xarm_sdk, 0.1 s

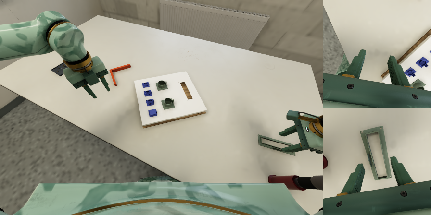R 302 -481 52, 0 0 -100, 95 -31 0, 54. L 470 239 152, 1 0 -100, 64 -77 0, 46. Base. Head 0 58. Camera 174 0 507, 53 0 -85, 0 -100 0
right.set_servo_cartesian([302.3, -481.0, 51.9, -179.8, 0.3, 72.0])
right.set_gripper_position(414)
left.set_servo_cartesian([470.4, 239.2, 152.2, 179.7, -0.2, 39.7])
left.set_gripper_position(355)
base.move(0.0, 0.0, 0.0)
head.move(0.0, 58.0)

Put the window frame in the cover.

right.set_servo_cartesian([301.4, -480.6, 49.3, -179.7, 0.2, 72.1])
left.set_servo_cartesian([470.5, 239.3, 151.9, 179.7, -0.2, 39.7])
base.move(0.1, 0.0, 0.0)
